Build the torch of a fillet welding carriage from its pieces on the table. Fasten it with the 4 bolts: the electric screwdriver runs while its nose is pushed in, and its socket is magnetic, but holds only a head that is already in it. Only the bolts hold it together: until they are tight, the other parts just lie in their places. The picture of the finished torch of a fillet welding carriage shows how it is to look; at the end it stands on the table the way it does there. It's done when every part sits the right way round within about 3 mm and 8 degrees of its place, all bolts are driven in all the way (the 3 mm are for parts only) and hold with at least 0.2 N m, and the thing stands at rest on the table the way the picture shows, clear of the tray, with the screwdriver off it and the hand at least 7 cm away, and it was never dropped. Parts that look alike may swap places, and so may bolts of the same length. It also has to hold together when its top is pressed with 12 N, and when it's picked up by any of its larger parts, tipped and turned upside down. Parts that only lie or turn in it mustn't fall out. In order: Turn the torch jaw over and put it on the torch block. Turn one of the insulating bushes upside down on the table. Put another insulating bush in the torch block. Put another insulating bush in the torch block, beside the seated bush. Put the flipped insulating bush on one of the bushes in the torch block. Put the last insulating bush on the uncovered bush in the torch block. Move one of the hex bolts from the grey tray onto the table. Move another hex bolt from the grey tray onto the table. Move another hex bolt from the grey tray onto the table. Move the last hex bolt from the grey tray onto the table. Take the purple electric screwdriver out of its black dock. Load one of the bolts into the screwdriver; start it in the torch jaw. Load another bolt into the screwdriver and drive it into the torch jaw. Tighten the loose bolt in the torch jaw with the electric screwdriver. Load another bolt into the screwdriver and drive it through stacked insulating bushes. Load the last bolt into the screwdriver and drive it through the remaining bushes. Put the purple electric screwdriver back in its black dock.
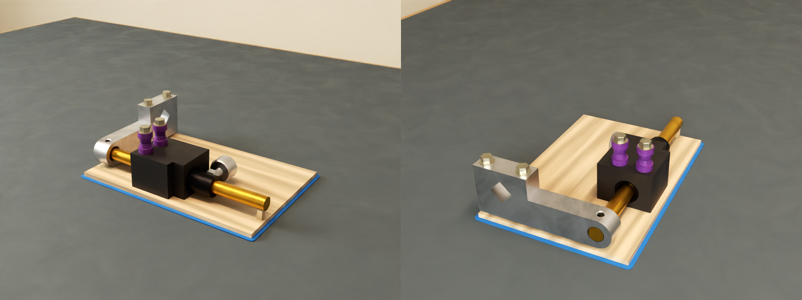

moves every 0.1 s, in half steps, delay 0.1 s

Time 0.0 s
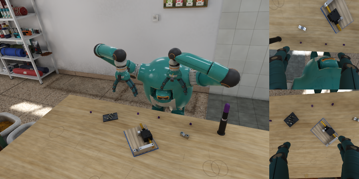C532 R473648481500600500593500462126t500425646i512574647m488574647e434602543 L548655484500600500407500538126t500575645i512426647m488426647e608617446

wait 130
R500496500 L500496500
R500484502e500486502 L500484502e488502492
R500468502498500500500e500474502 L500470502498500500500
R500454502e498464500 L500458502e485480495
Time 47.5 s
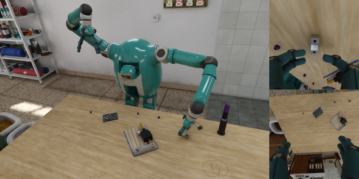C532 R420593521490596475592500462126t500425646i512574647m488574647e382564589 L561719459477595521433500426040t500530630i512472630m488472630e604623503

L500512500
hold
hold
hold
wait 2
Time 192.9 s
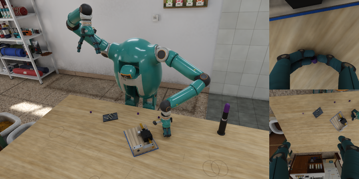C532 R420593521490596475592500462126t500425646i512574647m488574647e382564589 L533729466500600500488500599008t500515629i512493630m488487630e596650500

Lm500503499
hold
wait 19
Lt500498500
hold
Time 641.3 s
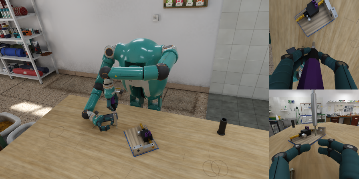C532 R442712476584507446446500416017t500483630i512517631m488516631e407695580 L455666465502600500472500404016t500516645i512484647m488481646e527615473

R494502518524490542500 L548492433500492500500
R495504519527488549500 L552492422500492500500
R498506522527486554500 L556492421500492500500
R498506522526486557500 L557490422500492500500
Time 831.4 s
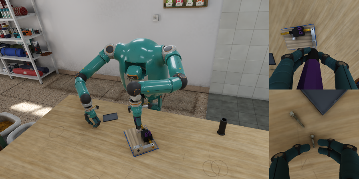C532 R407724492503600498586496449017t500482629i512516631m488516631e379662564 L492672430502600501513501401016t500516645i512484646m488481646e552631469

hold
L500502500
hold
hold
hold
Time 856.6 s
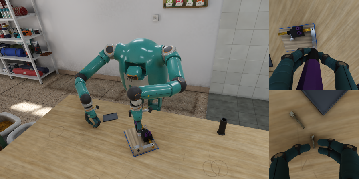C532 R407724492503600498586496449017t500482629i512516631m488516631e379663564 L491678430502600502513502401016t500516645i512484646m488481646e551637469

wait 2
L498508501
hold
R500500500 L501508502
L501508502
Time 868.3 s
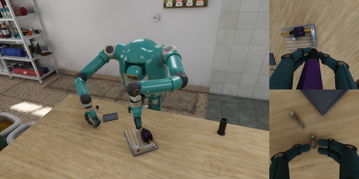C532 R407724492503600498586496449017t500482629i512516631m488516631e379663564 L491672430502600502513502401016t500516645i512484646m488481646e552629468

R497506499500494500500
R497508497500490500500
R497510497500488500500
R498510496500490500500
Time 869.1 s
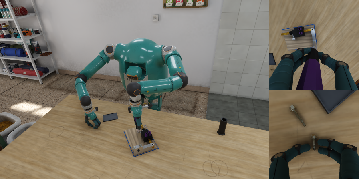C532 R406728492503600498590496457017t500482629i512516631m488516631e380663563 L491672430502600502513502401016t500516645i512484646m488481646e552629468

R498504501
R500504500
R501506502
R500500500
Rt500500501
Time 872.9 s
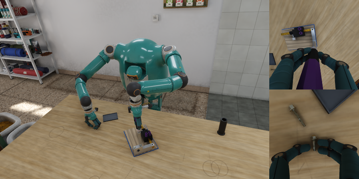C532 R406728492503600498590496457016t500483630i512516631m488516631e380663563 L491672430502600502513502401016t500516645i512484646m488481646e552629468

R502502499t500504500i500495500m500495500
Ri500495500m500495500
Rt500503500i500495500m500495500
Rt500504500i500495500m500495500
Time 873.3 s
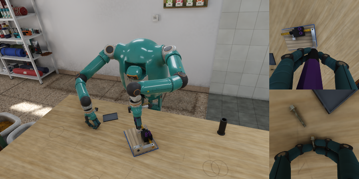C532 R406729492503600498590496457004t500488630i512509631m488509631e380664563 L491672430502600502513502401016t500516645i512484646m488481646e552629468

Rt500500499i500499499m500499499
Rt500502498i500498498m500498498
Rt500504497i500497497m500497497
hold
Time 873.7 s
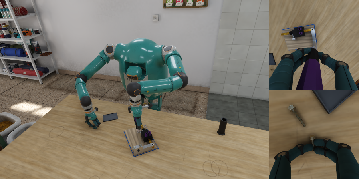C532 R406729492503600498590496457002t500488629i512507631m488507631e380664563 L491672430502600502513502401016t500516645i512484646m488481646e552629468

Rt500505498i500496498m500496498
hold
R500502500 Lt500471484
hold
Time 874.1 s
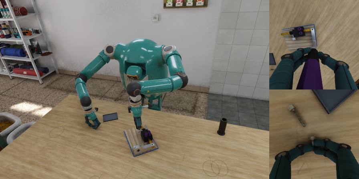C532 R406729492503600498590496457000t500490629i512507630m488507630e380664563 L491672430502600502513502401016t500516645i512484646m488481646e552629468

hold
hold
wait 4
Re508512503
hold
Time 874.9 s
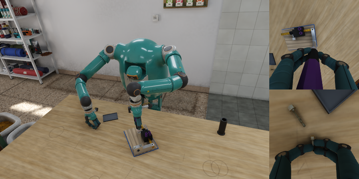C532 R406729492503600498590496457000t500490629i512507630m488507630e380664563 L491672430502600502513502401016t500516645i512484646m488481646e552629468

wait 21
Ri500495497
Rm500497499
hold
hold
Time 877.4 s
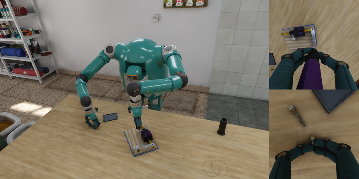C532 R406729492503600498590496457000t500490629i512507630m488507630e381665564 L491672430502600502513502401016t500516645i512484646m488481646e552628468

hold
hold
hold
Rt500503499
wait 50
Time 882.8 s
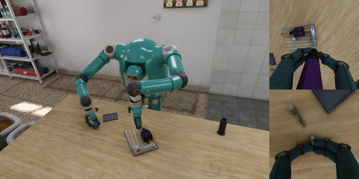C532 R406729492503600498590496457000t500490629i512507630m488507630e381665564 L491672430502600502513502401016t500516645i512484646m488481646e552628468

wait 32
R498498501 L498496501
R498490501 L493494505500502500500
R500480500502502499500i500495497m500496498 L485490515500506500500e497486497
R506474498506506498500t500504498 L474484526500510500500
R512474493510512494500 L461480538500514500500e483480501
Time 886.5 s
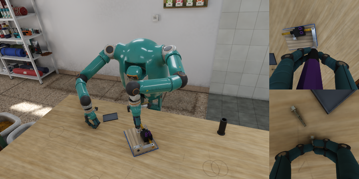C532 R406726492503600499590496456000t500489629i512506630m488507630e380664564 L490671432502600502511502401016t500516645i512484646m488481646e552627468

R519480488517520489500 L449474549500518500500e477468501
R524488484526530485500i500496498 L443474556500520500500
R531494481530538479500 L442476559501520502500e462480503
R535490479531542474500 L439472557501520502500e461464505
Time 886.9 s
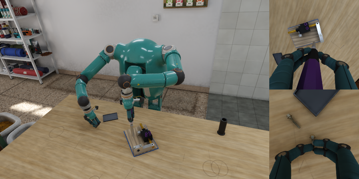C532 R410722490512599511582496442000t500489629i512506630m488506630e384663556 L479666442502600501498501400016t500516645i512484646m488481646e546622468

R535490481531544470500 L439470557500520500500
R536492483528544469500 L439472557502520499500
R534492484525544466500 L437470558501522502500
R534492482520544464500 L437470558501522502500e448474515
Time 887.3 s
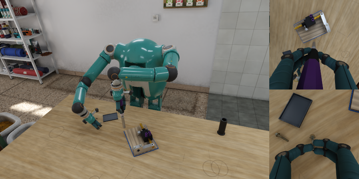C532 R419720486539589524557497418000t500489629i512506630m488506630e392664546 L466660455502600501482502402016t500516645i512484646m488481646e536616470

R534492484517546463500 L439470557500520500500e447458520
R534492484514546462500t500505497 L445470551500518500500
R536494483511544459500 L457478542501516502500
R537494485508544458500 L469492530501512502500
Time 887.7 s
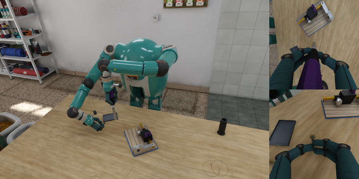C532 R427717482569570516525498403000t500489629i512506630m488506630e396668546 L453654467502600501467502406016t500516645i512484646m488481646e525610474

R539492484504544457500 L481504517500506500500
R538492487500544457500 L489512511500504500500e493500503
R538492487496546458500 L495514504
R540492486491546458500 L500508500
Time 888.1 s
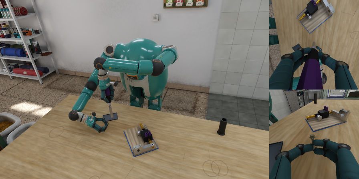C532 R437715477591540488487499401000t500490629i512506630m488506630e401682559 L448655472502600501461502408016t500516645i512484646m488481646e520610475

R540492486488544460500 L502504499
R539494488487542462500
R531496491487536469500i500496498 L500498500
R523498493490526476500
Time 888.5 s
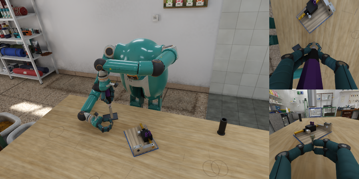C532 R445713474590514459459499409000t500490629i512506630m488506630e409693570 L448656472502600501461502408016t500516645i512484646m488481646e520610475

R513498495492516486500
R507498497495510493500
hold
hold
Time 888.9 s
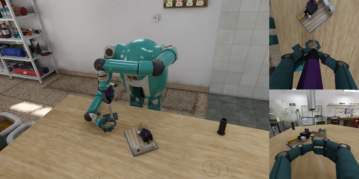C532 R448712472584500445445500416000t500490629i512506630m488506630e417699575 L448656472502600501461502408016t500516645i512484646m488481646e520610475

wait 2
Rm500497499
hold
Rt500506496m500496498
Rt500510494i500493496m500493496
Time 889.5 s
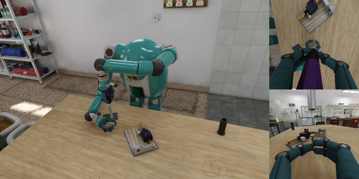C532 R448712472584500446446500416000t500490629i512506630m488506631e417698575 L448656472502600501461502408016t500516645i512484646m488481646e520610475

Rt500511492i500492495m500492495
Ri500491495m500491495
Rt500511492
hold
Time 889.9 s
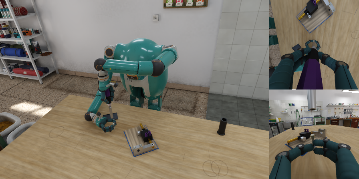C532 R448712472584500446446500416000t500490629i512506630m488506630e417698575 L448656472502600501461502408016t500516645i512484646m488481646e520610475

hold
hold
hold
hold
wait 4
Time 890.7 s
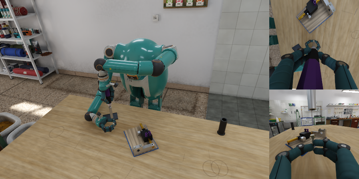C532 R448712472584500446446500416000t500490629i512506630m488506631e417698575 L448656472502600501461502408016t500516645i512484646m488481646e520610475

hold
hold
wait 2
Rt500512492
hold
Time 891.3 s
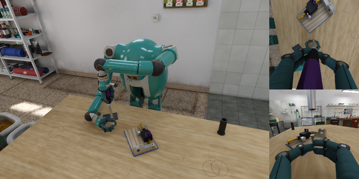C532 R448712472584500446446500416000t500490629i512506630m488506631e417698575 L448656472502600501461502408016t500516645i512484646m488481646e520610475

hold
hold
hold
hold
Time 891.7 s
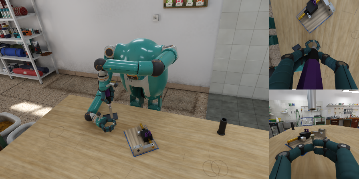C532 R448712472584500446446500416000t500490630i512506630m488506631e417698575 L448656472502600501461502408016t500516645i512484646m488481646e520610475

hold
Ri500492496
hold
hold
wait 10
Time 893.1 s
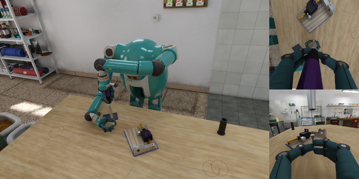C532 R448712472584500446446500416000t500490630i512506631m488506631e417698575 L448656472502600501461502408016t500516645i512484646m488481646e520610475

hold
hold
hold
hold
hold
hold
hold
Rt500512491
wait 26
Ri500492496
hold
hold
hold
hold
hold
hold
Rt500512490
hold
hold
hold
hold
hold
hold
hold
hold
hold
hold
hold
hold
hold
hold
hold
hold
hold
hold
hold
Rm500492496
hold
Ri500493497
hold
hold
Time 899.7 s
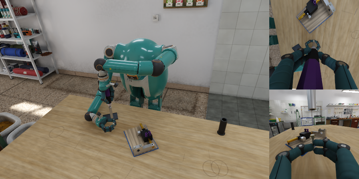C532 R448712472584500446446500416000t500490630i512506631m488506631e417698575 L448656472502600501461502408016t500516645i512484646m488481646e520610475

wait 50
Rt500512489
hold
hold
hold
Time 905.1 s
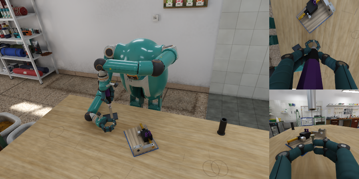C532 R448712472584500446446500416000t500490629i512506631m488506631e417698575 L448656472502600501461502408016t500516645i512484646m488481646e520610475

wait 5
L501500502500490500500
L502504504497476499500
L502508506497468499500
L500514506498464501500
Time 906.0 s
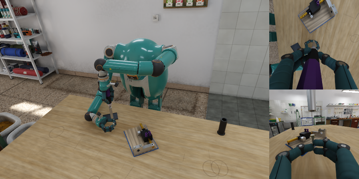C532 R448712472584500446446500416000t500490629i512506631m488506631e417698575 L448657472502600500475501403016t500516645i512484646m488481646e520611475

L500518504498464501500
L500522504499464498500
L500526504499472498500
L499528503
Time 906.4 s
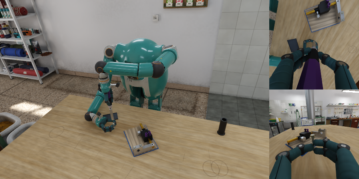C532 R448712472584500446446500416000t500490629i512506631m488506631e417698575 L448661473503600500499500400016t500516645i512484646m488481646e521613475

L499526503
L501520502
L501514502
L500508500
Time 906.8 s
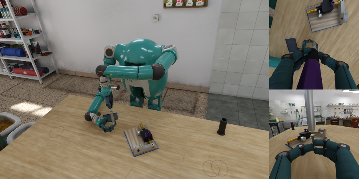C532 R448712472584500446446500416000t500490629i512506631m488506631e417698575 L448667473503600499501499400016t500516645i512484646m488481646e521616475

L500504500
hold
hold
hold
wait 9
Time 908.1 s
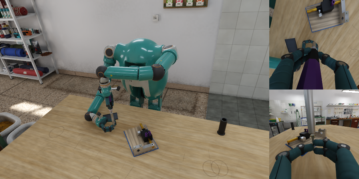C532 R448712472584500446446500416000t500490629i512506631m488506631e417698575 L448668473503600499501499400016t500516645i512485646m488481646e521617474

hold
Li500525488
hold
Rt500513489
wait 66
Rm500493497
hold
hold
hold
hold
hold
hold
hold
hold
hold
hold
hold
hold
hold
hold
hold
hold
Ri500493497
hold
hold
hold
hold
hold
hold
hold
hold
hold
hold
hold
hold
hold
hold
hold
hold
hold
L498500501
L497502499
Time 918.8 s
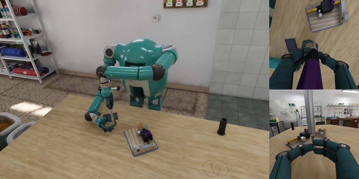C532 R448712472584500446446500416000t500490630i512506631m488506631e417698575 L448668473503600499501499400016t500516645i512485646m488481646e521617474

hold
hold
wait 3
Rt500513488
hold
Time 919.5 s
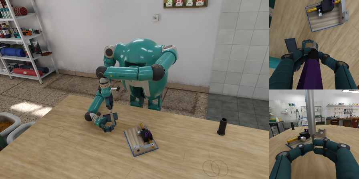C532 R448712472584500446446500416000t500490629i512506631m488506631e417698575 L448668473503600499501499400016t500516645i512485646m488481646e520617475

hold
hold
hold
hold
hold
hold
hold
hold
hold
hold
hold
Rm500492496
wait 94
L500500500
L500502500
hold
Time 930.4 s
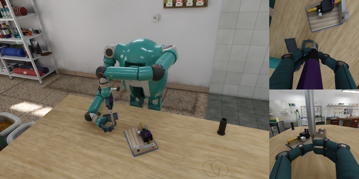C532 R448712472584500446446500416000t500491629i512506631m488506631e417698575 L448668473503600499501499400016t500516645i512485646m488481646e520617475

L500500500
L500500500
L500502500
hold
L500502500
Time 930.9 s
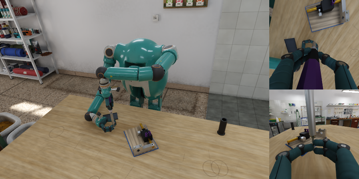C532 R448712472584500446446500416000t500491629i512506631m488506631e417698575 L448669473503600499501499400016t500516645i512484646m488481646e520617475

hold
L500498500
hold
hold
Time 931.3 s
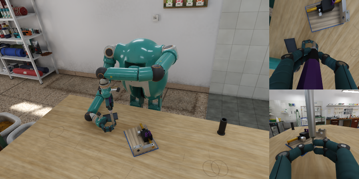C532 R448712472584500446446500416000t500491629i512506631m488506631e417698575 L448669473503600500501500400016t500516645i512484646m488481646e520618475

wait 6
L501502502
L501504502
hold
L500500500
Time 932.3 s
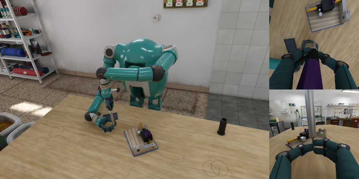C532 R448712472584500446446500416000t500491629i512506631m488506631e417698575 L448670473503600499501499400016t500516645i512484646m488481646e521618474

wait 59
Lt500471485
hold
hold
hold
hold
hold
hold
hold
hold
Rt500507495i500497499m500496498
Rt500500501i500499500m500499500
Rt500498500i500501500m500501500
Rt500497500i500503500m500503500
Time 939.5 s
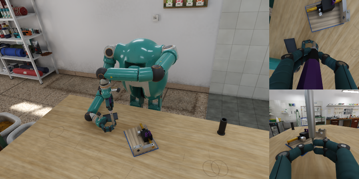C532 R448712472584500446446500416000t500490630i512506631m488506631e417698575 L448670473503600499501499400016t500516645i512485646m488481646e521618475

Rt500496499i500505500m500505500
Rt500492500i500510500m500509500
Rt500495500m500508500
hold
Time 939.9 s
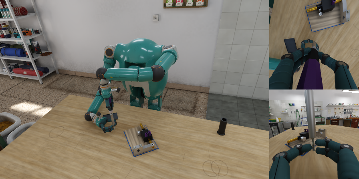C532 R448712472584500446446500416014t500483630i512514631m488514631e417698575 L448670473503600499501499400016t500516645i512485646m488481646e520618475

hold
hold
hold
Lt500471484
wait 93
R497500503 L504496498
R489500509 L508492494
